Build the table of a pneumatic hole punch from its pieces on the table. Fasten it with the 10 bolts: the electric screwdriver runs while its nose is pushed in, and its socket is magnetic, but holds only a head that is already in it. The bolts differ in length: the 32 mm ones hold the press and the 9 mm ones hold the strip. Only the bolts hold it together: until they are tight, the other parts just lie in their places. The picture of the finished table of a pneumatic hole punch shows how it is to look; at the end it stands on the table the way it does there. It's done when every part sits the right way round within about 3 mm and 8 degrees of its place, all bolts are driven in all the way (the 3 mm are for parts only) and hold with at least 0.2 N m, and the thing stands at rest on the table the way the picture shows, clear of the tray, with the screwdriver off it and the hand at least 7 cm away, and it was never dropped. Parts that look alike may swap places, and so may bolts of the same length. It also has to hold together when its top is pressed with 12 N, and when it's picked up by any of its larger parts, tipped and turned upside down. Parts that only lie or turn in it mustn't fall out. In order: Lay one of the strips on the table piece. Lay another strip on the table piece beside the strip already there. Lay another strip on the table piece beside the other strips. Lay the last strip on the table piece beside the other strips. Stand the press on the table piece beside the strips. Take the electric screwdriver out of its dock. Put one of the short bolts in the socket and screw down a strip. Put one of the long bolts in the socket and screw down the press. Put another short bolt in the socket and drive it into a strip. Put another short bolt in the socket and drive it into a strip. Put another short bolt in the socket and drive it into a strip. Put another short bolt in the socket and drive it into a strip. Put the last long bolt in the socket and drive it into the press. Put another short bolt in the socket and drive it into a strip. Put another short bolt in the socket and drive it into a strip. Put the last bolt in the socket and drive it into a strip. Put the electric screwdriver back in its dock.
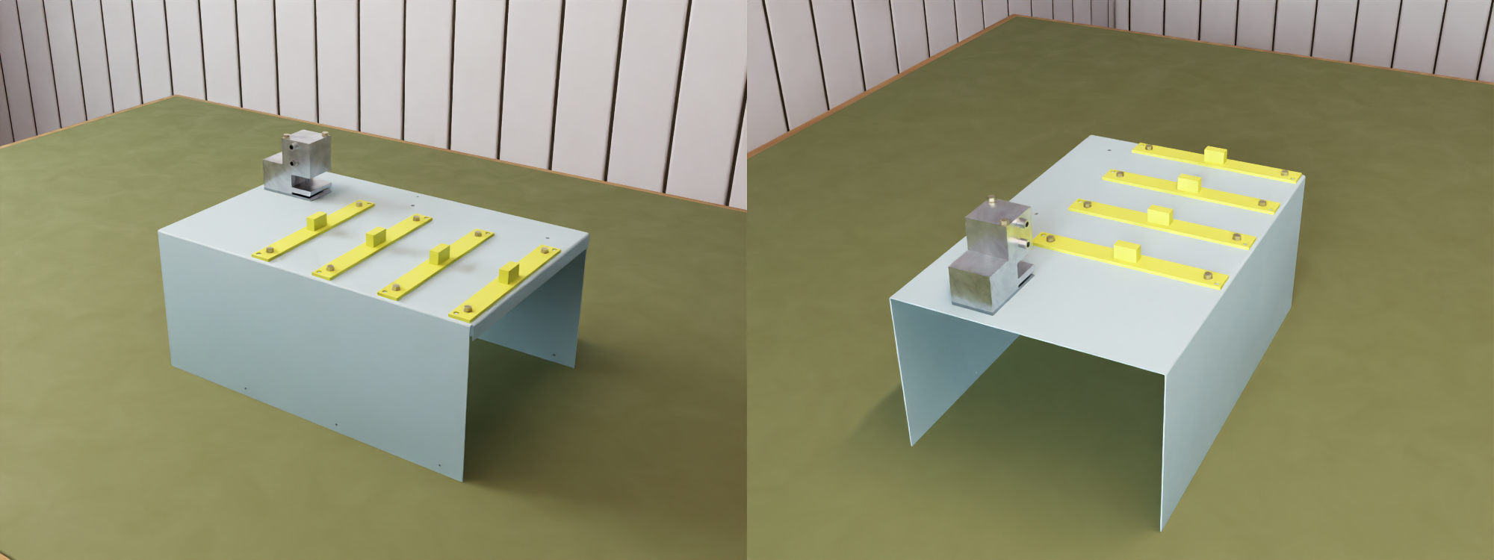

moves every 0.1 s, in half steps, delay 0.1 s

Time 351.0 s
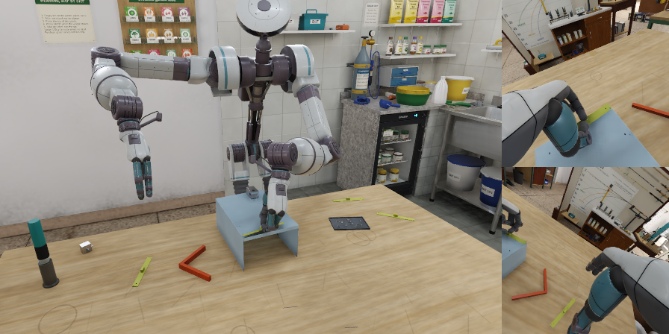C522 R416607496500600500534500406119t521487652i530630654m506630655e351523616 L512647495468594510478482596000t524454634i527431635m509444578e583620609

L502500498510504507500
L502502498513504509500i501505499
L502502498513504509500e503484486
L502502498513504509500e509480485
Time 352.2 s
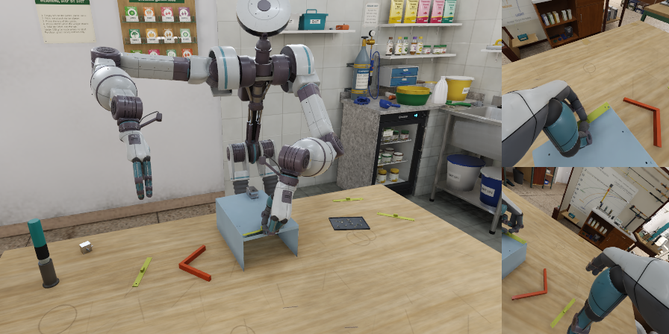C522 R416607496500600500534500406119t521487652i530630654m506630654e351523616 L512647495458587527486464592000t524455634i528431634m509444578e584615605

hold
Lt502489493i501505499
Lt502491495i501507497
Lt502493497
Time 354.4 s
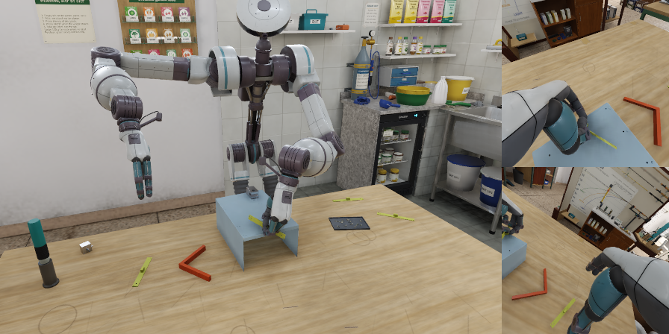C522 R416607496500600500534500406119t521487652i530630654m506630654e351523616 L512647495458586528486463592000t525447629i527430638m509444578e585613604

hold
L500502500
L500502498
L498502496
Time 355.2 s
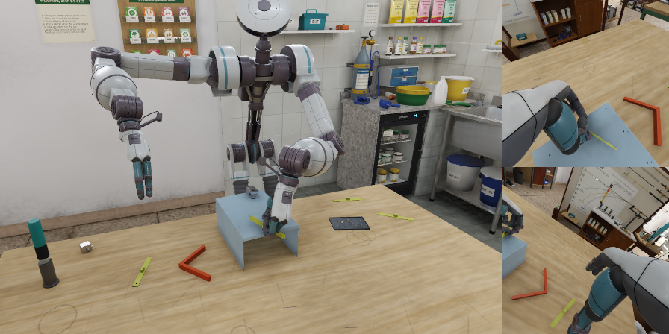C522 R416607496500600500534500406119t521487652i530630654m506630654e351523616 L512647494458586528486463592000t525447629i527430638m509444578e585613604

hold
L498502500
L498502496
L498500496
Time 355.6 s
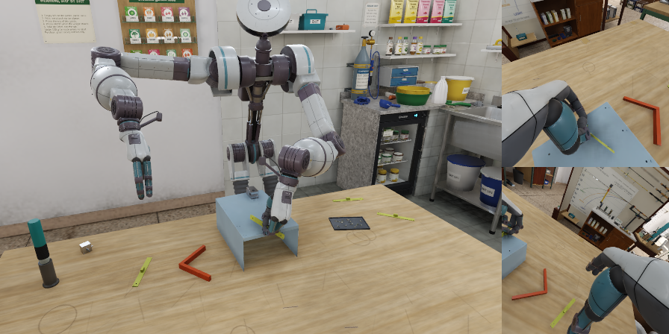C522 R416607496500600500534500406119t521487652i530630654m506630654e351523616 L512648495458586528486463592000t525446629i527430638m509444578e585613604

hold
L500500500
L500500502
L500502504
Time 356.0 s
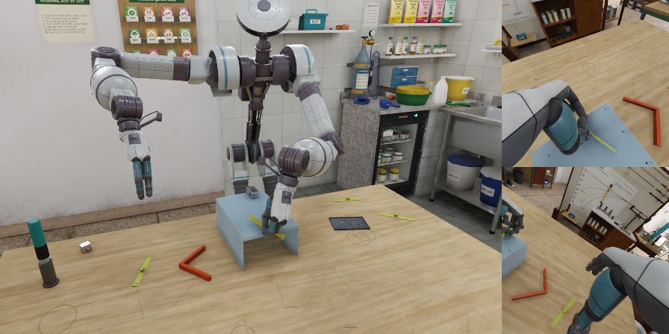C522 R416607496500600500534500406119t521487652i530630654m506630654e351523616 L512647494458586528486463592000t525446629i527430638m509444578e585613603

L500502504
L502502502
L502502500
L500502498
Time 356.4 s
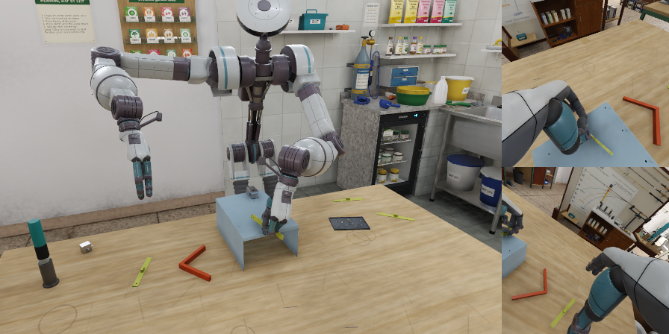C522 R416607496500600500534500406119t521487652i530630654m506630654e351523616 L512647495458586528486464592000t525446629i527430638m509444578e586613604

hold
hold
hold
hold
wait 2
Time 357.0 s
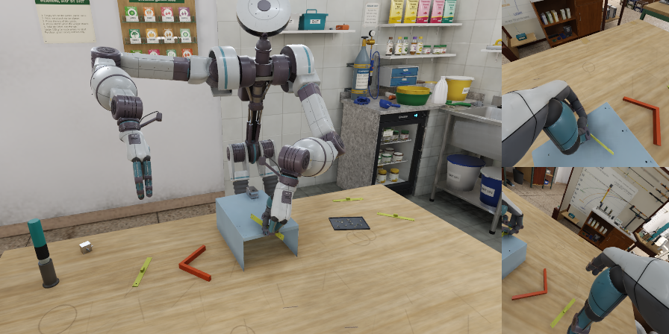C522 R416607496500600500534500406119t521487652i530630654m506630654e351523616 L512647495458586528486463592000t525446629i527430638m509444578e585613604

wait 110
L500502502498500502500
L498502508496500504500e513508511
L497502514494500506500
L495500518492500506500
L493502520492500507500
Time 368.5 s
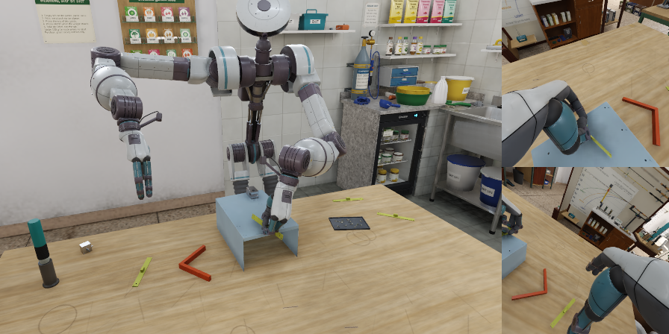C522 R416607496500600500534500406119t521487652i530630654m506630654e351523616 L512647496457586526487466593000t525446629i527430638m509444578e588614605

L491500519492500507500
L493500518492500507500
L493500518492500507500
L493500518490500507500
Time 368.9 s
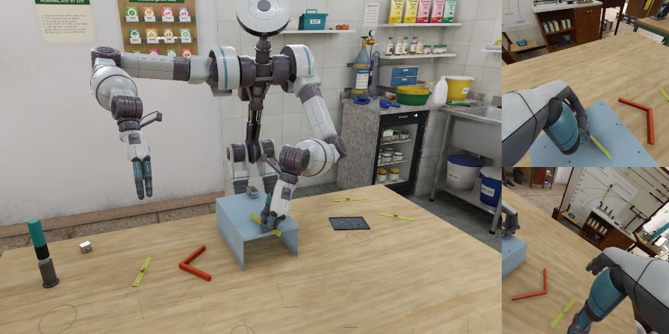C522 R416607496500600500534500406119t521487652i530630654m506630654e351523616 L510647499453586520488471595000t524447629i527430638m509444578e590619611

L495502520489500509500
L495500520487500511500
L495500520485500511500
L497500518485500513500
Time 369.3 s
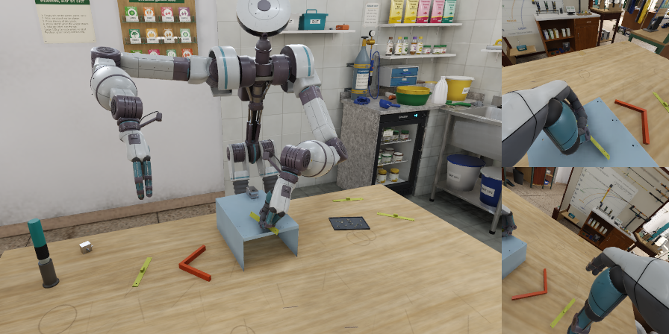C522 R416607496500600500534500406119t521487652i530630654m506630655e351523616 L509647503448584512490480597000t524447629i527430638m509444578e593626619

L497502518485500513500
L495500518483500513500
L495500520483500511500
L495502518485500511500i502510493
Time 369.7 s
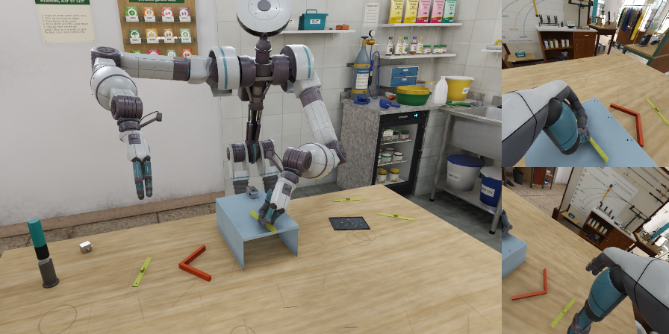C522 R416607496500600500534500406119t521487652i530630654m506630654e351523616 L508647506442581504491489599000t524446629i527431638m509444578e595631626

L497502512489500509500
L500500506
L500500502
L500502502500500502500
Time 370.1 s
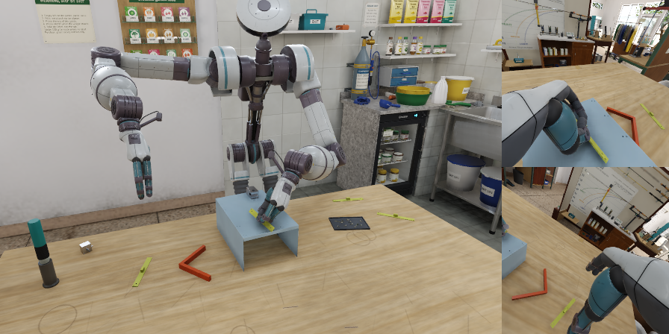C522 R416607496500600500534500406119t521487652i530630654m506630654e351523616 L507646508437578498492496600000t524446629i527431638m509444578e596635632

hold
L500500500
hold
hold
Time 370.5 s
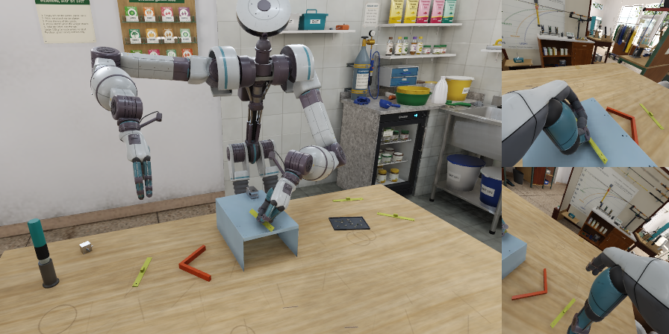C522 R416607496500600500534500406119t521487652i530630654m506630654e350523616 L507647508437577498492496600000t524446629i527431638m509444578e596635632

hold
hold
hold
hold
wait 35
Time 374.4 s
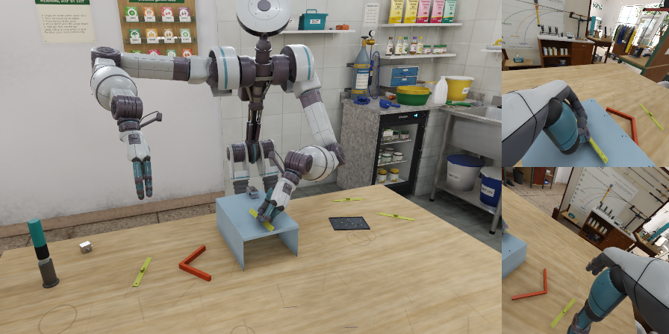C522 R416607496500600500534500406119t521487652i530630654m506630654e351523616 L507647508437577498492496600000t524446629i527431638m509444578e596635632

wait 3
Lt501502502i501506495m500501504
Lt500507503i500499496m500502509
Lt501511504i500495497m500500508
Lt501511505i500495498m500500506
Lt500507502
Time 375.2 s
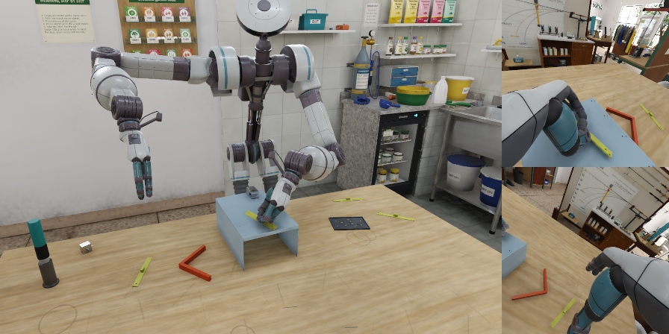C522 R416607496500600500534500406119t521487652i530630654m506630654e351523616 L507647508437577498492496600000t524454632i527428635m509446587e596635632

Lt500502500i500499500m500500505
hold
hold
L500502500m500500501
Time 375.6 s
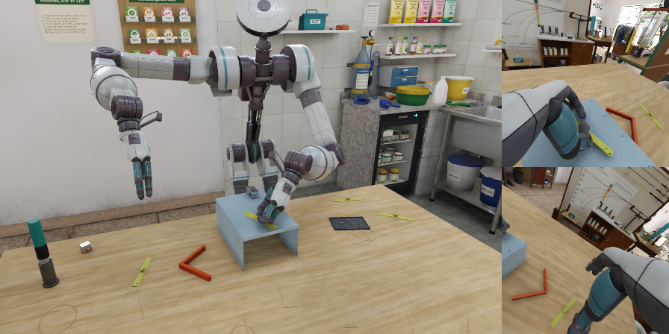C522 R416607496500600500534500406119t521487652i530630654m506630654e351523616 L507647508437577498492496600002t524458633i527425635m509446592e596635632

hold
hold
L502500500
L502498500
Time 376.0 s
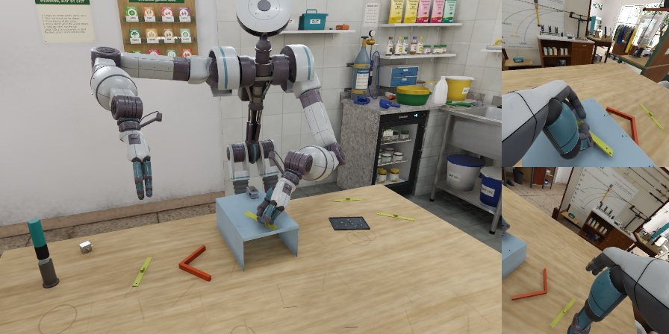C522 R416607496500600500534500406119t521487652i530630654m506630654e351523616 L507647508437577498492496600002t524458633i527425635m509446593e596635632

hold
L500494500
L500490500498500498500
L500482502498502494500
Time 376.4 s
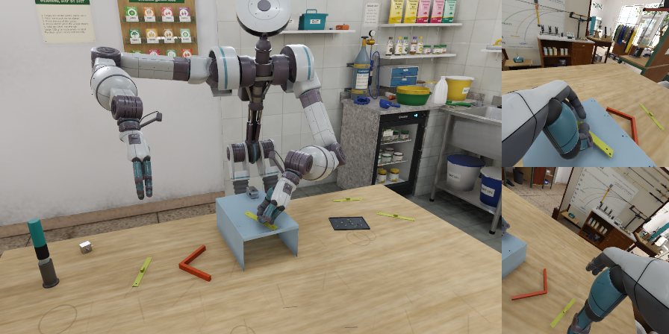C522 R416607496500600500534500406119t521487652i530630654m506630654e351523616 L507646508437577498492496600002t524458633i527425635m509446593e596635632

L502478502499506488500
L504474502497510480500
L506474502496514470500
L506476504494520462500e527450450
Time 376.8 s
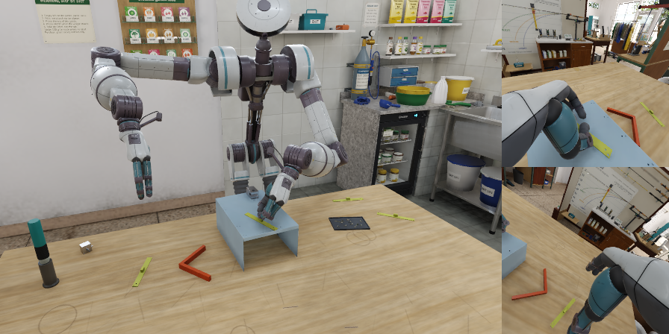C522 R416607496500600500534500406119t521487652i530630654m506630654e351523616 L508642509445584499496499600002t524458633i527425635m509446593e598630627

L508476504495524456500
L510478505495526452500
L508478506495524454500
L508480506495522458500
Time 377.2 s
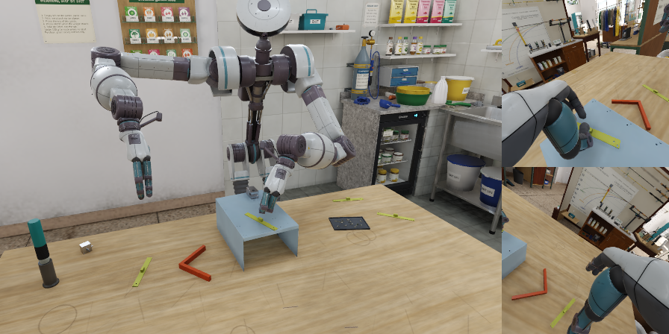C522 R416607496500600500534500406119t521487652i530630654m506630654e350523616 L511638510469595501510502599002t524458633i527425635m509446593e602622619

L506484506494520464500
L504490504498516472500
L502494502499510482500
L502496500499504490500
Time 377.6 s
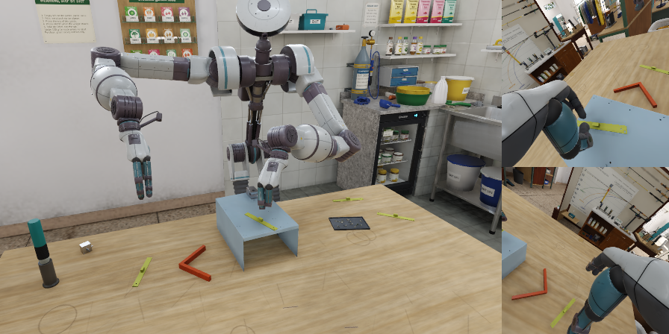C522 R416607496500600500534500406119t521487652i530630654m506630654e351523616 L513636511495600500524501597002t524458633i527425635m509446593e604614611

hold
hold
hold
hold
hold
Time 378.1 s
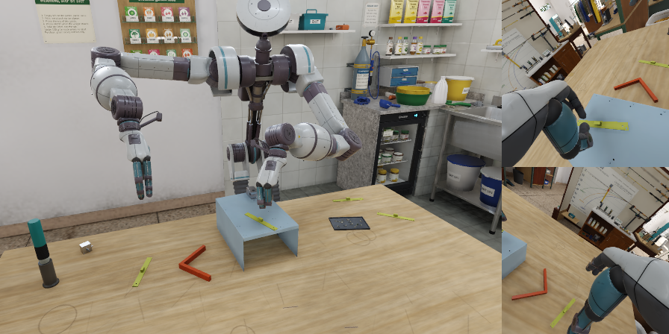C522 R416607496500600500534500406119t521487652i530630654m506630654e350523616 L514635511499600499526501597002t524458633i527425635m509446593e604612610

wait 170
L500500500500502500500
L500500498
L500502498500506500500
L500506496500508500500
L500510494498516500500
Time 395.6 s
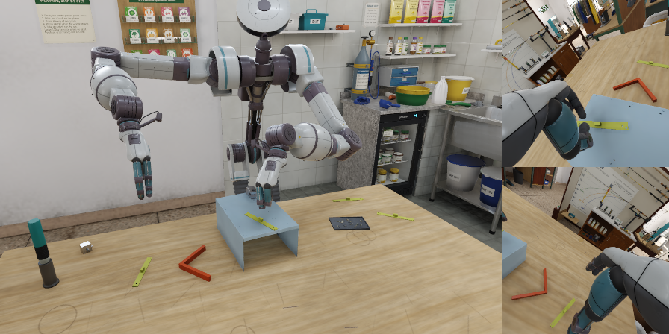C522 R416607496500600500534500406119t521487652i530630654m506630654e350523616 L513635511499600499529501596002t524458633i527425635m509446593e604612610

L500514492498524502500
L501518488498530502500
L501522486498534502500
L499522486496534502500
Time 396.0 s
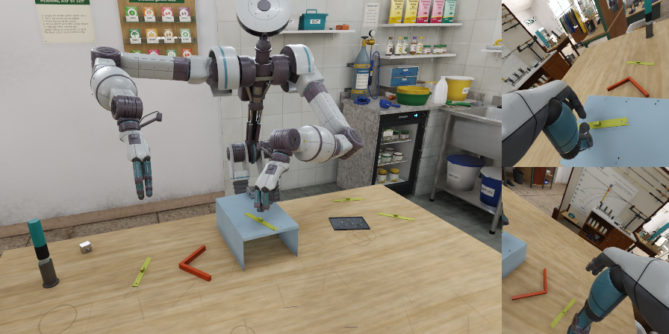C522 R416607496500600500534500406119t521487652i530630654m506630655e350523616 L513638509499600498544502590002t524458633i527425635m509446593e606611610

L499518488496532502500
L498512492498524502500
L500508494500516502500e508490494
L498506498500510502500
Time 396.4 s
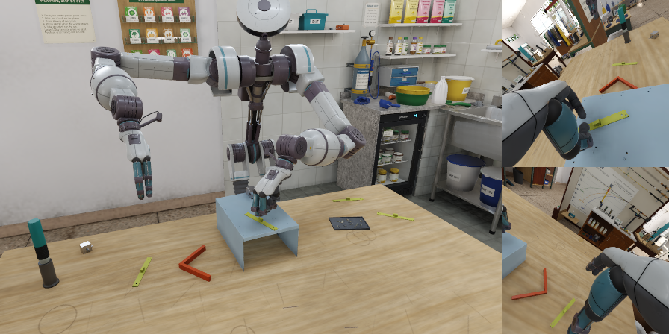C522 R416607496500600500534500406119t521487652i530630654m506630654e350523616 L513642506498600497561504579002t524458633i527425635m509446593e608609610

L500504498
hold
hold
hold
hold
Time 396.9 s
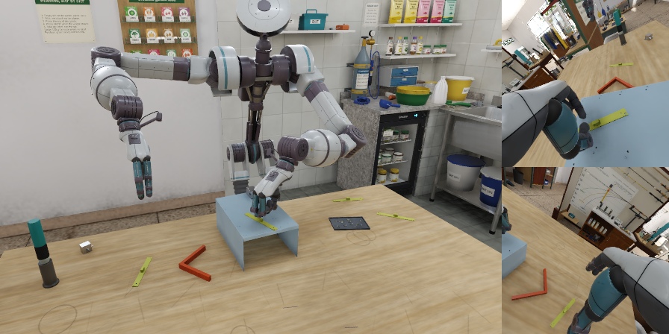C522 R416607496500600500534500406119t521487652i530630654m506630654e351523616 L513642506497600497563504577002t524458633i527425635m509446593e609608609

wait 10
L498504502
L496508506
L490514507
L488516507
L488520507
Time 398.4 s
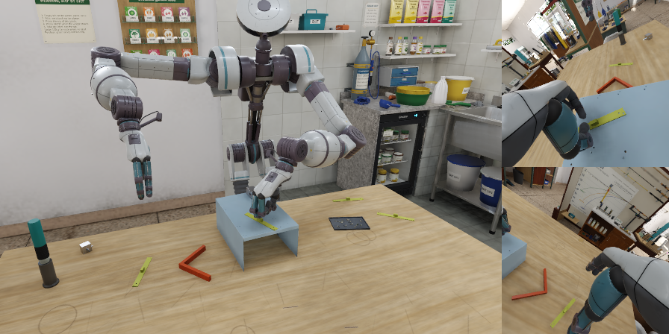C522 R416607496500600500534500406119t521487652i530630654m506630654e351523616 L512644507497600496563505577002t524458633i527425635m509446593e608609610

L490520507t500499500i500501500
L492520506
L496516504t500497499i500503499m500500498
L498512502t500494498i501505498m500501496
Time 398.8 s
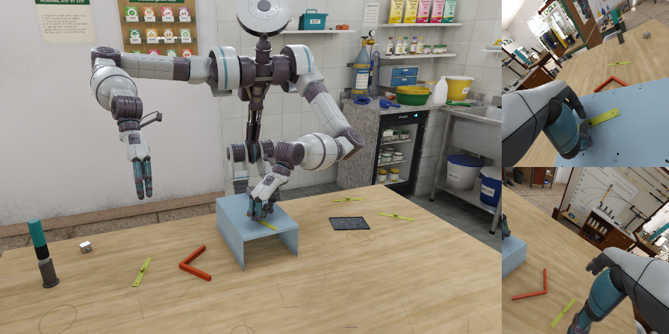C522 R416607496500600500534500406119t521487652i530630654m506630654e351523616 L510648508497600497564504577001t525457633i527426635m509446593e607611611

L500508502t500493497i501506497
Lt500502501i500499501m500500503
L500502500i499497502m500500503
Lt499504502
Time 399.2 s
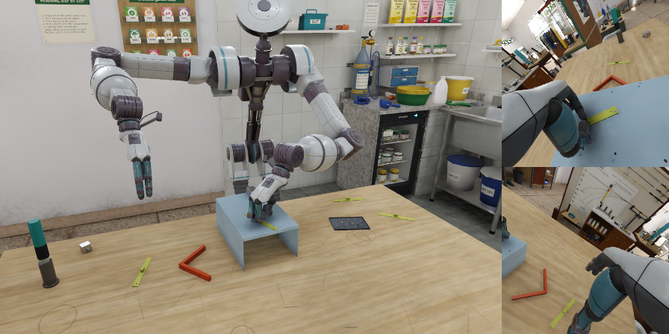C522 R416607496500600500534500406119t521487652i530630654m506630654e351523616 L510649508497600496563505577000t524454631i527429634m509447590e607612611

Lt500501501m500499501
hold
hold
Li500501500
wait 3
L500502500
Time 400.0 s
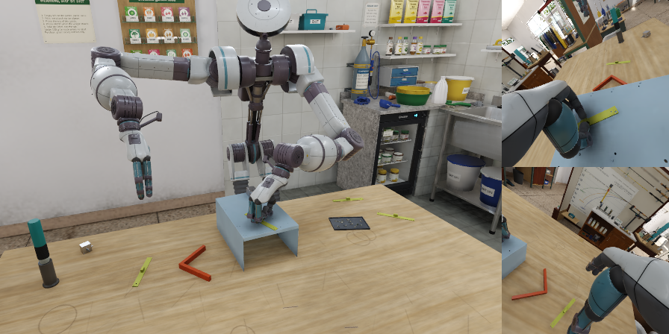C522 R416607496500600500534500406119t521487652i530630654m506630654e351523616 L510649508497600497563504577000t524457633i527427636m509446593e606612611

hold
L500504500t500499500i500501500
L500502500t500496500i501505500
Lt500495500
Lt500500499i500501500
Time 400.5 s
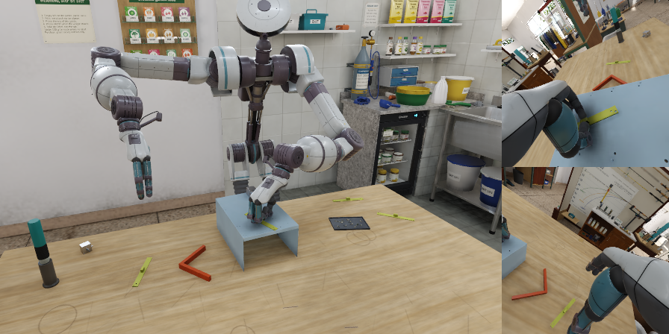C522 R416607496500600500534500406119t521487652i530630654m506630654e351523616 L510650508497600496563505577000t524455633i527429636m509446593e606612611

Lt500498498i500502498m500500498
Lt501496497i501503497m500501496
Lt501495498i501504498
Lt501495498i501505498m500500496
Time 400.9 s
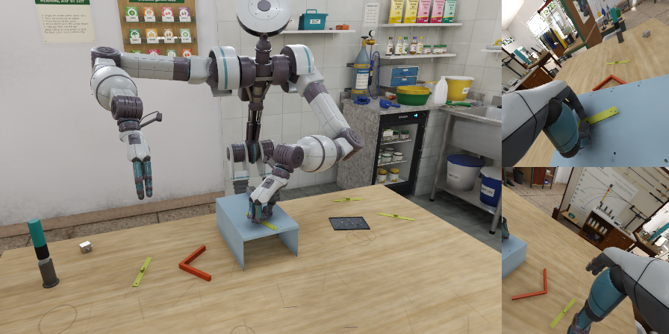C522 R416607496500600500534500406119t521487652i530630654m506630654e351523616 L510650508497600497563504577000t524455633i527430635m509446591e606612611

L500502500t501495498m500500496
Lt501494498m500500496
Li501506497m500500496
Lt501493497m500500496
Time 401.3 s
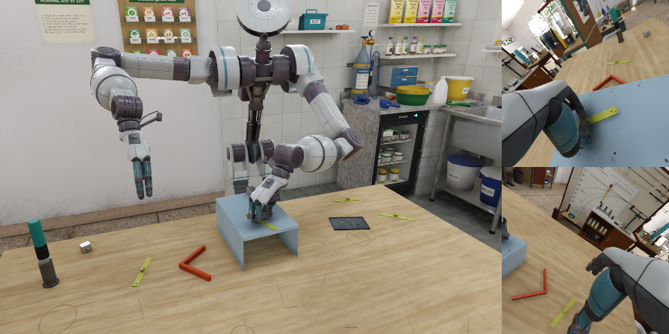C522 R416607496500600500534500406119t521487652i530630654m506630654e351523616 L510650508497600496563505577000t525454632i528431635m509446586e606612611

Lm500500496
Lm500499497
Lm500499498
Lm500499498
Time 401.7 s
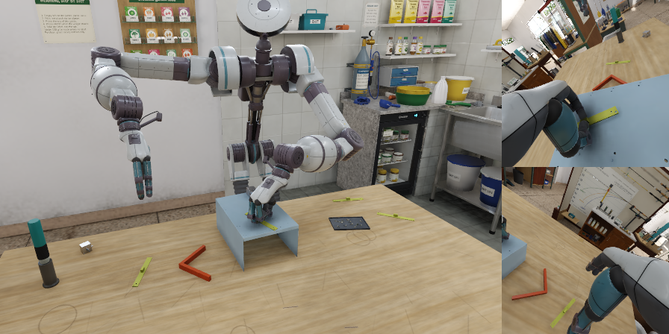C522 R416607496500600500534500406119t521487652i530630654m506630654e351523616 L510650508497600496563505577000t524454632i528430635m509445580e606612611

Lm500499498
hold
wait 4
Le456550525
hold
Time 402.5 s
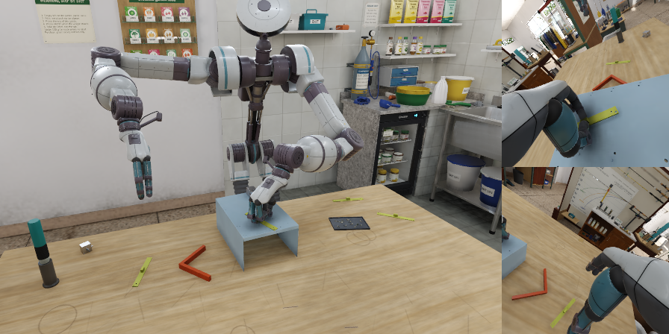C522 R416607496500600500534500406119t521487652i530630654m506630654e351523616 L510650508497600496564505577000t525454632i528430635m509444578e606612611

L498504502500500500500
hold
Li501507497
hold
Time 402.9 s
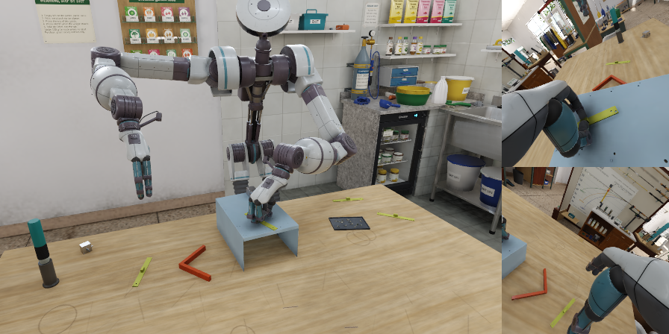C522 R416607496500600500534500406119t521487652i530630654m506630654e351523616 L509650508497600496564505577000t524454632i528430635m509444578e601619614

hold
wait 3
L500500500
L500496500
L500492500500496500500
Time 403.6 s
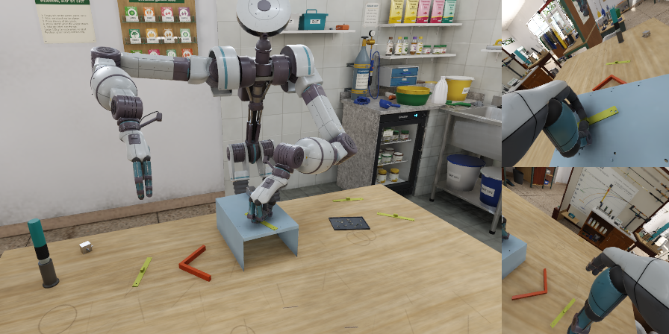C522 R416607496500600500534500406119t521487652i530630654m506630654e351523616 L510650508497600496564505577000t524454633i528430635m509444578e601619614

L500486496500492500500
L502486494498484500500
L503484490498476500500
L503490488498468500500
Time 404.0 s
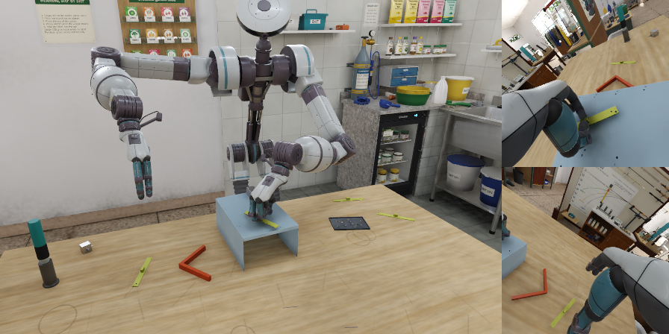C522 R416607496500600500534500406119t521487652i530630654m506630654e351523616 L510647508497600495557505582000t524454633i528431635m509444578e600619614

L501490484498462500500
L501494482498458500500
L501494482498456500500
L501496482498456500500
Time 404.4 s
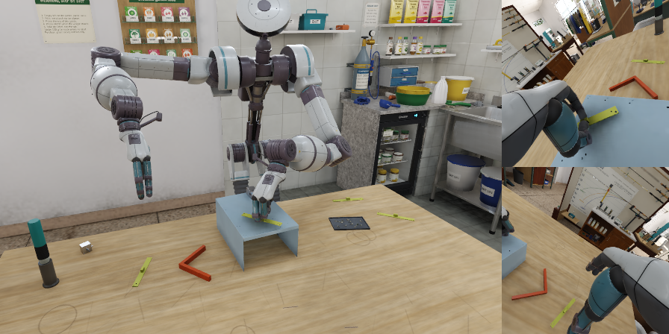C522 R416607496500600500534500406119t521487652i530630654m506630654e351523616 L511646504498600494534506594000t524454633i528431635m509444578e596622615

L499496482496456498500
L501496482496454498500
L501496482496454498500e454504491
L503496482498454498500
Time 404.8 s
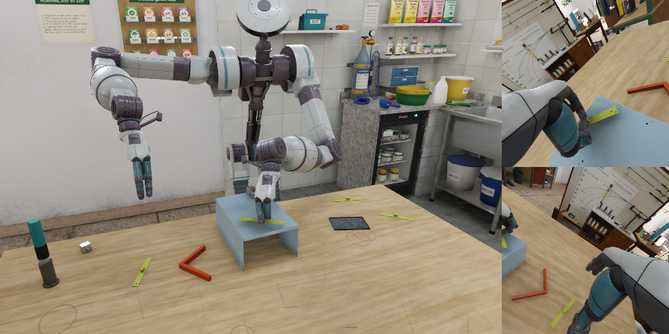C522 R416607496500600500534500406119t521487652i530630654m506630654e351523616 L511645501499600493503507600000t524454633i528431635m509444578e587624614

L503496482498456498500e461492482
L501498484498456500500t502493497e478476471
L501498482496456498500e495458458
L501498482496460498500e497452456
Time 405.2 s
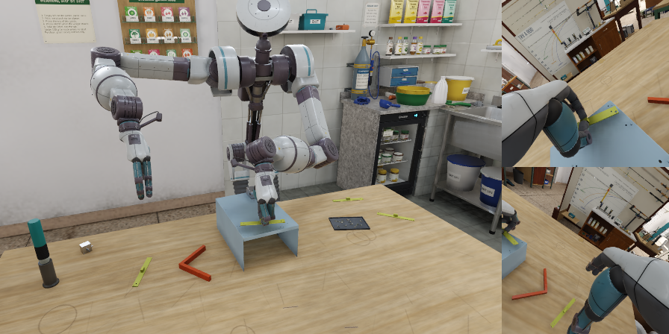C522 R416607496500600500534500406119t521487652i530630654m506630655e351523616 L512644497502600492473508596000t525454633i528431635m509444578e580623611

L501500486498466498500e494458462
L503500490500474500500e496468470
L502498494500482500500e497476478
Le503482486
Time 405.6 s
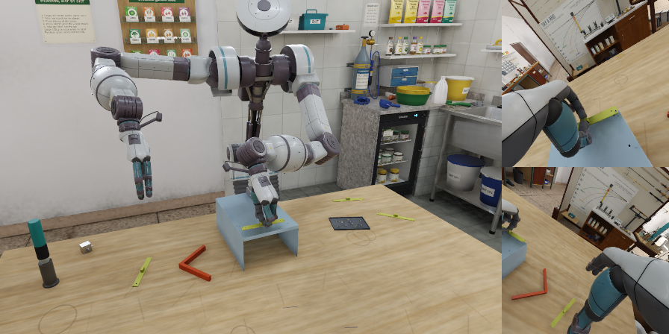C522 R416607496500600500534500406119t521487652i530630654m506630654e351523616 L512644494504600491452510587000t525454633i528431635m509444578e579614603

L500498498500496500500e507482488
hold
hold
L500502500
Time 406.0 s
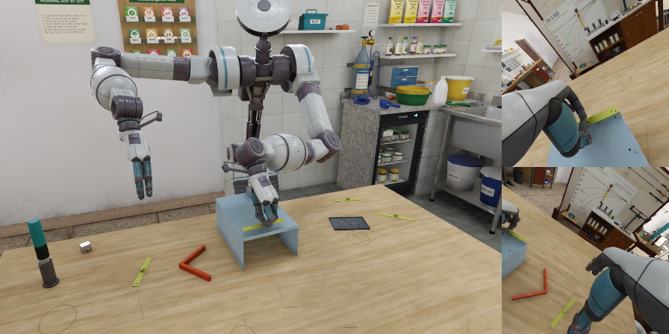C522 R416607496500600500534500406119t521487652i530630654m506630654e351523616 L513644494504600491449510586000t525454633i528431635m509444578e580611601

L500500500
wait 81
Lt502493498
hold
Li501507496
